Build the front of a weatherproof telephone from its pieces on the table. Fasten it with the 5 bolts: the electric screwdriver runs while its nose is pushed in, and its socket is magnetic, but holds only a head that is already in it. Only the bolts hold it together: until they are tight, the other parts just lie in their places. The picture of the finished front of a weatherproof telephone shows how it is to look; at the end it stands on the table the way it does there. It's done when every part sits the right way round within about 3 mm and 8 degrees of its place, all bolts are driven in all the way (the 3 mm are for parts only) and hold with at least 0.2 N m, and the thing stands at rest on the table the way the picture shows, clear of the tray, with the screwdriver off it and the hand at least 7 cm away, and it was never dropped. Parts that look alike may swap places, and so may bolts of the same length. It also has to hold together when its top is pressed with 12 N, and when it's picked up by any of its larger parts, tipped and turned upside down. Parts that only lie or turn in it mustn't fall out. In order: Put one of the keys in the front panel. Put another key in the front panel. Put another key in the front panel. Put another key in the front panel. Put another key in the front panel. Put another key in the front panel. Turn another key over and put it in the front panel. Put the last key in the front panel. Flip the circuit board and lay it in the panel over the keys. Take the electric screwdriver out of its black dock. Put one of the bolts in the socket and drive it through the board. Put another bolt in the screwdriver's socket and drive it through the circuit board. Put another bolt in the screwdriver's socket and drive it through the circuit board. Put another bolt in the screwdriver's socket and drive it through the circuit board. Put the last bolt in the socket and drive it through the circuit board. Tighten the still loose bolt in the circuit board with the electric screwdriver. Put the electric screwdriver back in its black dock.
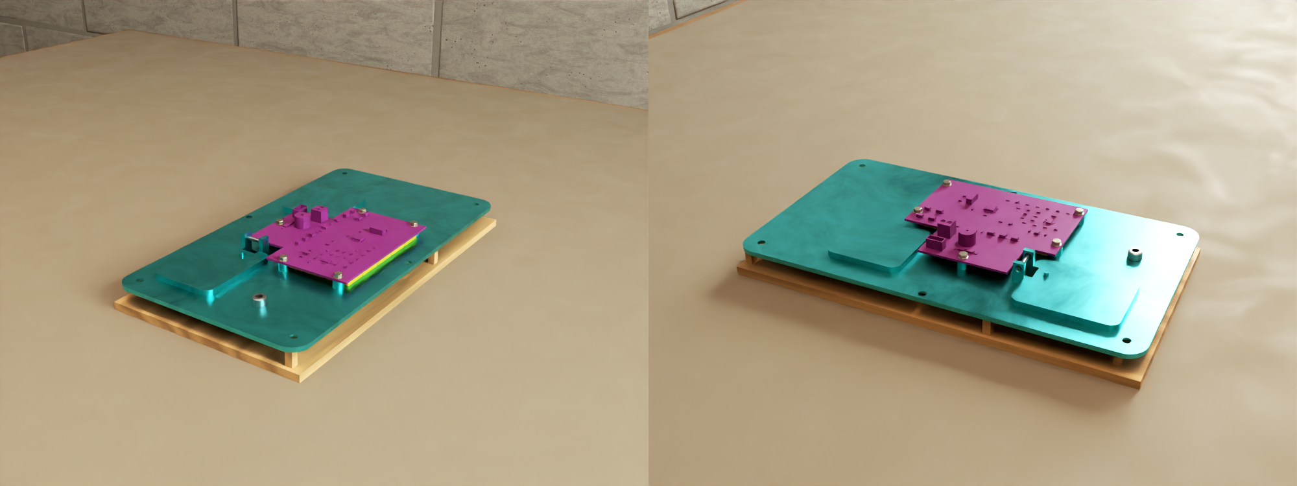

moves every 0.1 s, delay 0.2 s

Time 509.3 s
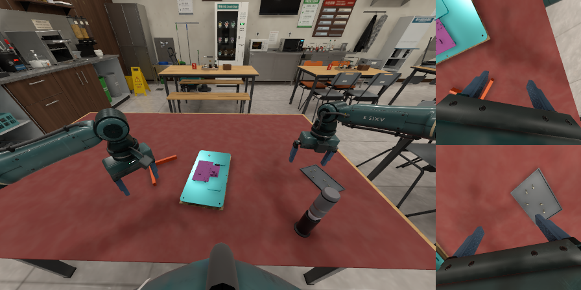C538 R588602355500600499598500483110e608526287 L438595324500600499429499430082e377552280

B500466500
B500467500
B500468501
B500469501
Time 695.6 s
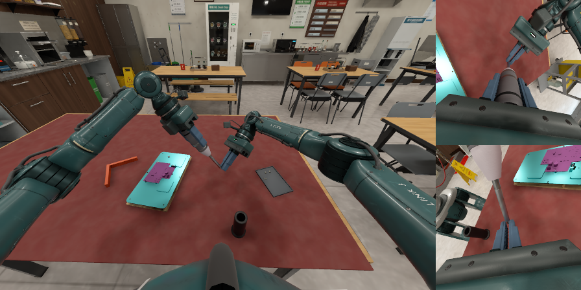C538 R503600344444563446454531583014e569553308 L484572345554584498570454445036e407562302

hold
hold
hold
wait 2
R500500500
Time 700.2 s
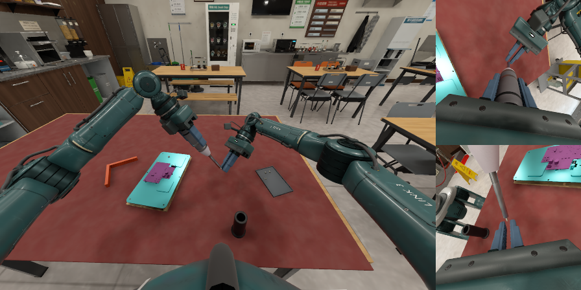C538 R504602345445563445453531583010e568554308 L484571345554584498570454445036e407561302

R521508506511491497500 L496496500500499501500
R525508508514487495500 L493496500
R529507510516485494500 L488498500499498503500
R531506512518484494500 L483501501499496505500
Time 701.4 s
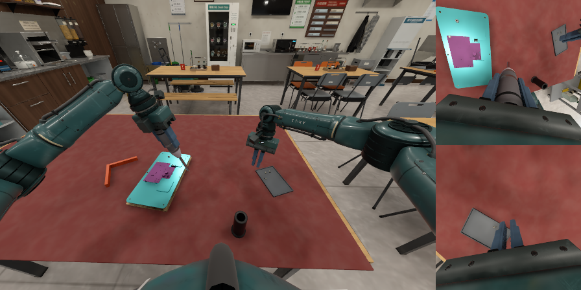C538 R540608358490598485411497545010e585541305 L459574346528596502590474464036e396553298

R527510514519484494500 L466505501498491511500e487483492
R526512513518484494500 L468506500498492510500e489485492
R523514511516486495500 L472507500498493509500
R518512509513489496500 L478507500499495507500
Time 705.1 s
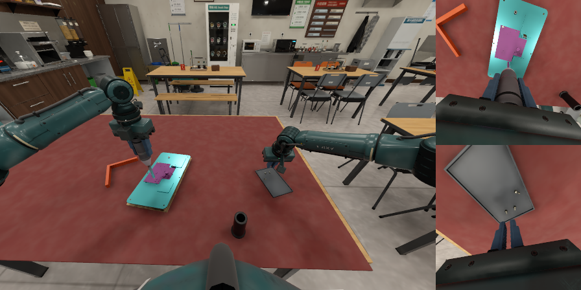C538 R559621368501595531400501502010e602543295 L434583347501600500599499485036e387547291

hold
hold
hold
hold
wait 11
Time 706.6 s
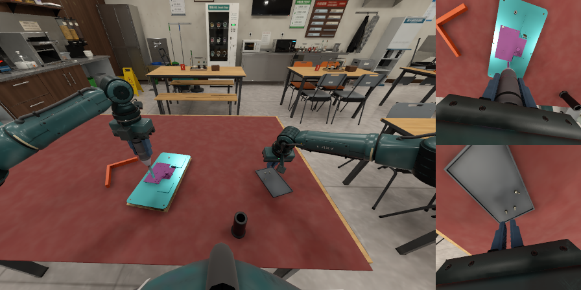C538 R559621368501595531400501502010e602543295 L434583347501600500599499485036e387547291

hold
hold
hold
hold
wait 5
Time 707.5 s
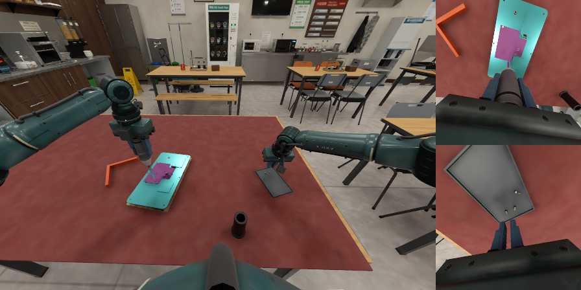C538 R559621368501595531400501502010e602543295 L434583347501600500599499485036e387547291

hold
hold
hold
hold
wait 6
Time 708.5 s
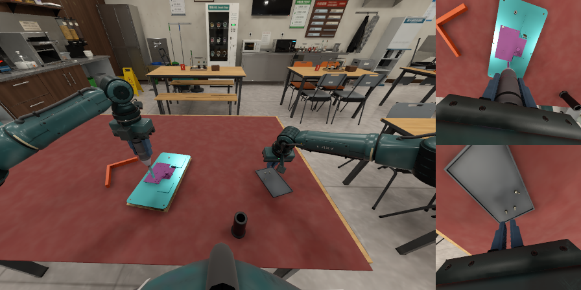C538 R559621368501595531400501502010e602543295 L434583347501600500599499485036e387547291

hold
hold
hold
hold
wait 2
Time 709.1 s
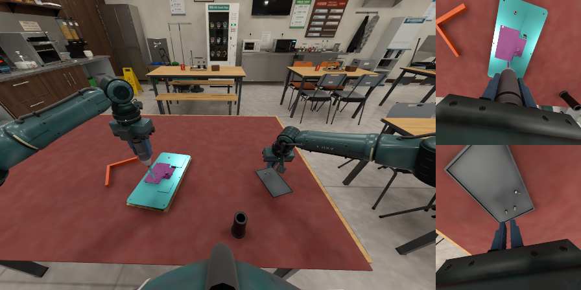C538 R559621368501595531400501502010e602543295 L434583347501600500599499485036e387547291

hold
hold
hold
hold
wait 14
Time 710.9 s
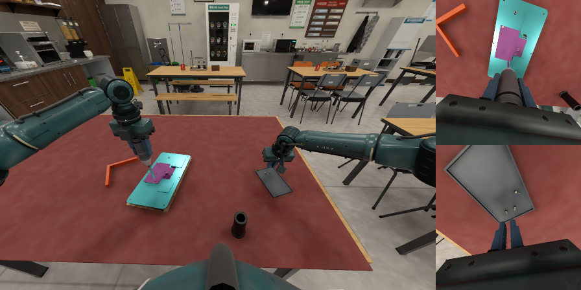C538 R559621368501595531400501502010e602543295 L434583347501600500599499485036e387547291

hold
hold
hold
hold
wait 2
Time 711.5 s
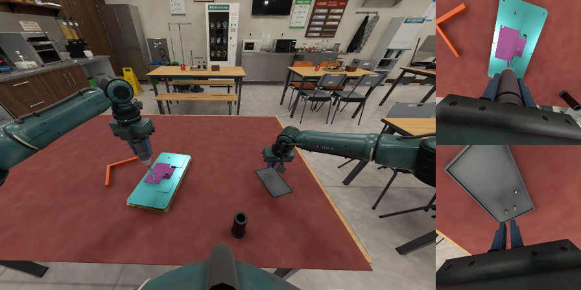C538 R559621368501595531400501502010e602543295 L434583347501600500599499485036e387547291

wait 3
L500501500
L500504500
L500507500
L500508500
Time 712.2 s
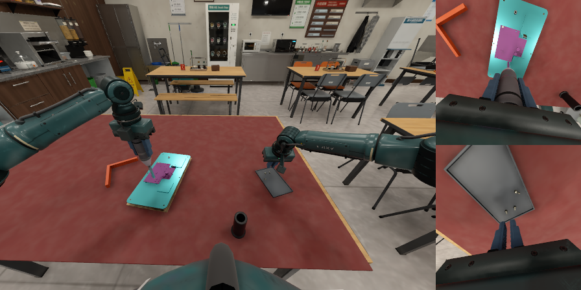C538 R559621368501595531400501502010e602543295 L434584347501600500599499485036e387547291

L500508500
L500506500
L500504500
L500502500
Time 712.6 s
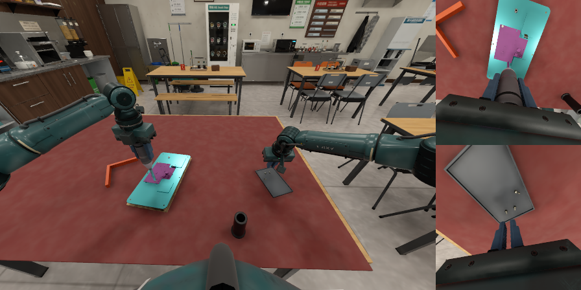C538 R559621368501595531400501502010e602543295 L434587347501600500599499486036e387549291

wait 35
L500499500
hold
hold
hold
hold
hold
hold
hold
hold
hold
hold
hold
hold
hold
hold
hold
hold
hold
hold
hold
hold
hold
hold
L500501500
L500503500
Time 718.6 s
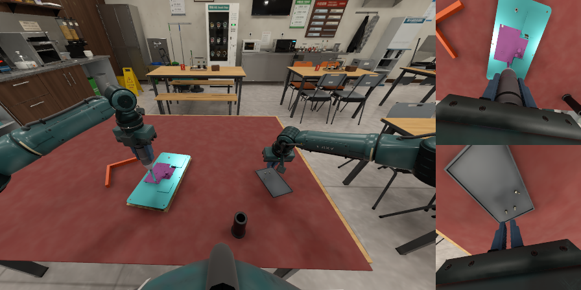C538 R559621368501595531400501502010e602543295 L434589347501600500599499486036e387549291

L500505500
L500506500
L500506500
L500507500
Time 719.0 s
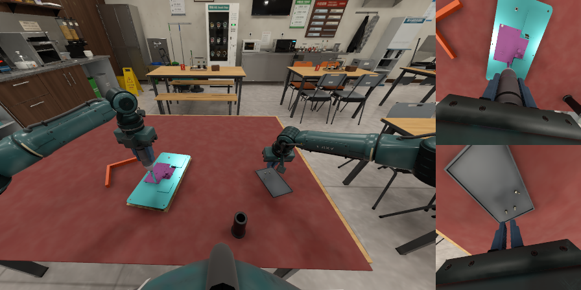C538 R559621368501595531400501502010e602543295 L434591347501600499599499486036e387550291

hold
L500505500
L500506500
hold
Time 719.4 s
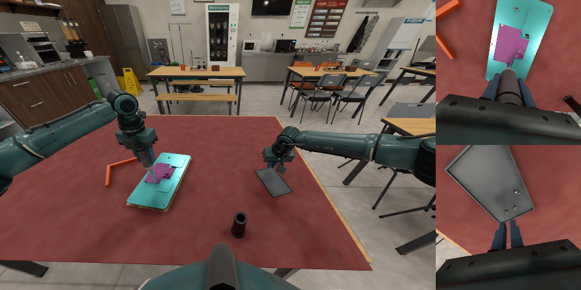C538 R559621368501595531400501502010e602543296 L434591347501600500599499486036e387550291

hold
hold
R500500500
hold
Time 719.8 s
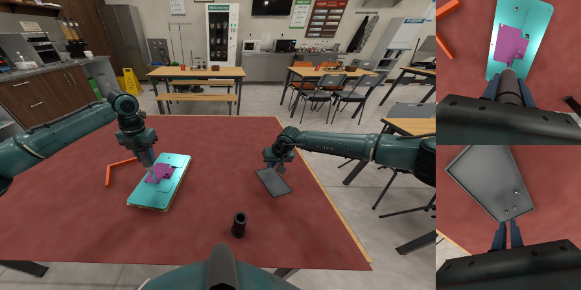C538 R559621368501595531400501502010e602543296 L434592347501600500599499486036e387551291

Le504517499
L499506500
hold
hold
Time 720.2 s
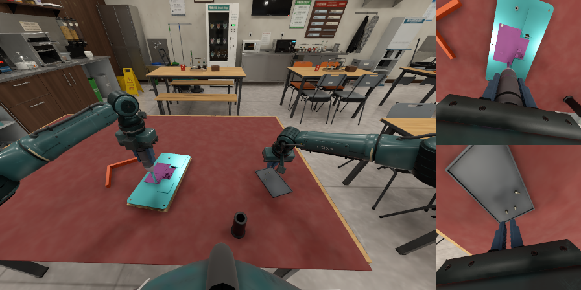C538 R559621368501595531400501502010e602543296 L434593347501600500599499485036e388555291

hold
L500506500
hold
L500506500
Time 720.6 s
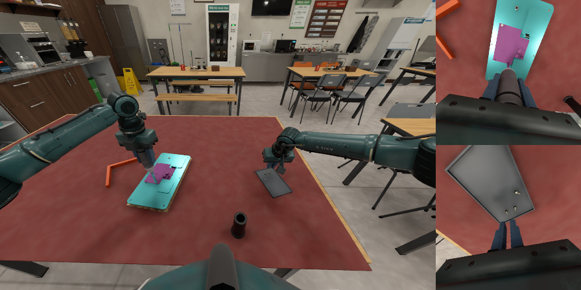C538 R559621368501595531400501502010e602543296 L434593347501600500599499486036e388555291

L500507500
hold
hold
hold
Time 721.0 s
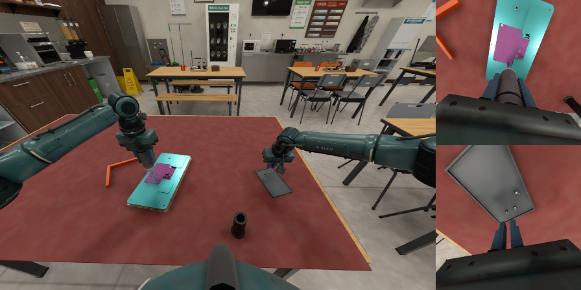C538 R559621368501595531400501502010e602543296 L434593347501600500599499486036e388555291

hold
hold
hold
L499507500
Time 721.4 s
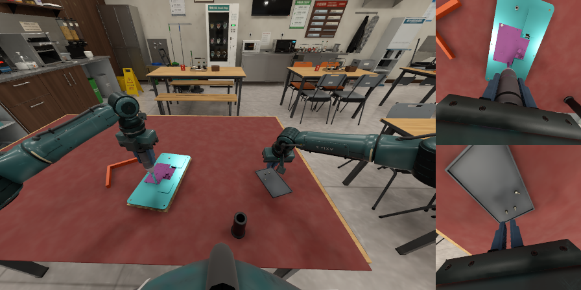C538 R559621368501595531400501502010e602543296 L434593347501600500599499486036e388555291

hold
hold
hold
L500507500
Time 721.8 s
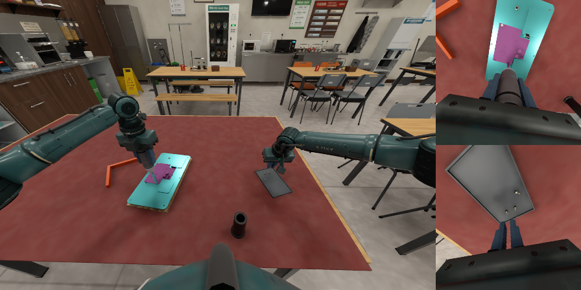C538 R559621368501595531400501502010e602543296 L434593347501600500599499487036e388555291

hold
hold
hold
hold
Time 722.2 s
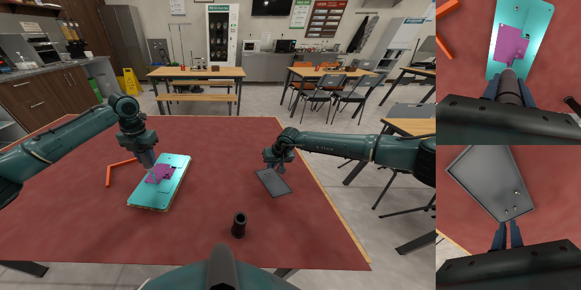C538 R559621368501595531400501502010e602543296 L434593347501600500599499486036e388555291

hold
Le507523499
hold
hold
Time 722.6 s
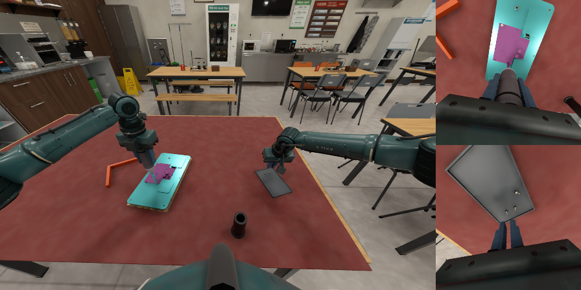C538 R559621368501595531400501502010e602543296 L434593347501600500599499486036e388555291

hold
hold
hold
hold
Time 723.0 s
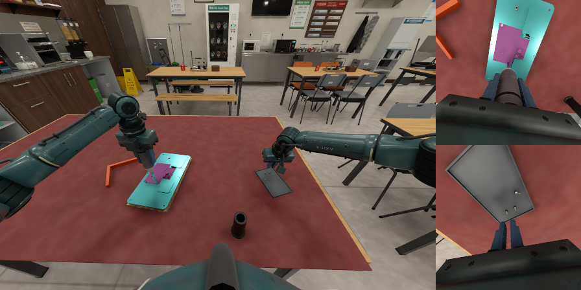C538 R559621368501595531400501502010e602543296 L434593347501600500599499486036e390560291

hold
hold
hold
hold
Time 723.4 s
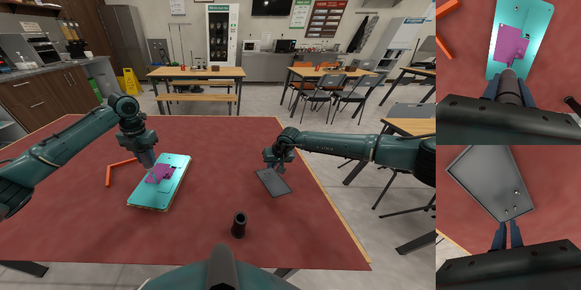C538 R559621368501595531400501502010e602543296 L434593347501600500599499486036e390560291

hold
hold
hold
hold
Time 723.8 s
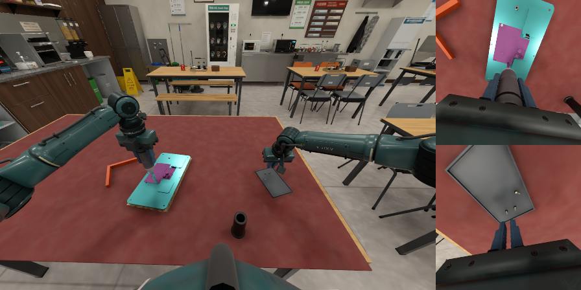C538 R559621368501595531400501502010e602543296 L434593347501600500599499486036e390560291

hold
hold
hold
hold
